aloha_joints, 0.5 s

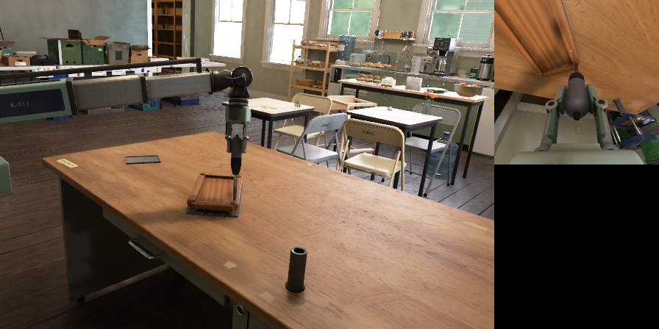R joints 24 96 178 178 -16 -101 126, 751 -374 214, -18 -21 -96, 48 -87 10, 34. Torso joints 610. Base. Camera -147 -1303 578, 68 66 -31, 71 -70 6
[0.414, 1.684, 0.178, 0.178, -0.272, -1.765, 2.193, 0.36, 0.610, 0.000, 0.000, 0.000]

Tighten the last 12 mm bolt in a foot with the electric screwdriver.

[0.413, 1.685, 0.177, 0.177, -0.277, -1.760, 2.271, 0.25, 0.610, 0.000, 0.000, 0.000]
